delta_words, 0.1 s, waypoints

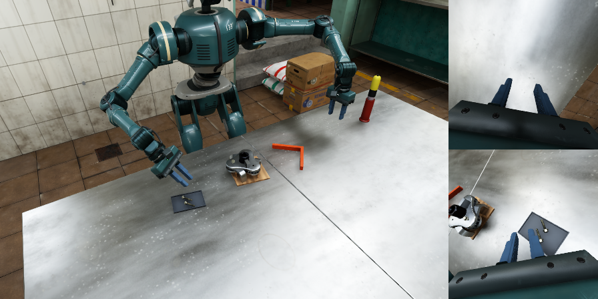R -153 728 760, 63 76 -16, -44 18 -88, 21. L 480 714 1150, 0 100 1, -59 0 80, 46. Base. Camera 806, -2 62 79, 100 3 0

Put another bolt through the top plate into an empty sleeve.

R left 26 down 19 near 16 tipnear 10 ccw 8 tipleft 1 L up 1 near 1 tipright 1 B500500500
